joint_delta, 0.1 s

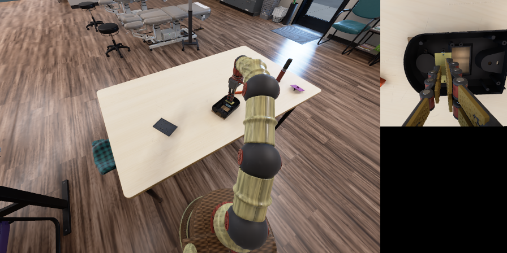R joints 16 44 13 55 0 67 -54, 771 -216 85, 0 0 -100, -61 79 0, 7. Torso joints 71. Base. Camera 53 179 793, 58 -8 -81, -13 -99 0

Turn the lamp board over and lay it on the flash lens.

R499504506503501488500498 B500500500
